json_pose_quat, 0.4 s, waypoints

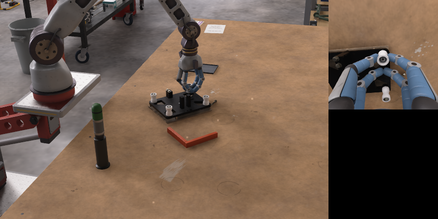R 772 258 52, 2 0 -100, 73 68 1, 16, tips 19 -16 146, 18 16 146, -18 7 144, -18 -6 143. Base. Camera 1272 -1524 928, -29 84 -46, 95 31 -4
{"arm": {"position": [0.772, 0.258, 0.052], "rotation": [0.012, 0.397, 0.918, 0.003], "gripper": 0.016, "thumb": [0.019, -0.016, 0.146], "index": [0.018, 0.016, 0.146], "middle": [-0.018, 0.007, 0.144], "ring": [-0.018, -0.006, 0.143]}, "base": [0.000, 0.000, 0.000]}

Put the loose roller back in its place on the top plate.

{"arm": {"gripper": 0.020, "thumb": [0.019, -0.019, 0.146], "index": [0.018, 0.019, 0.146], "middle": [-0.018, 0.009, 0.144], "ring": [-0.018, -0.010, 0.144]}}
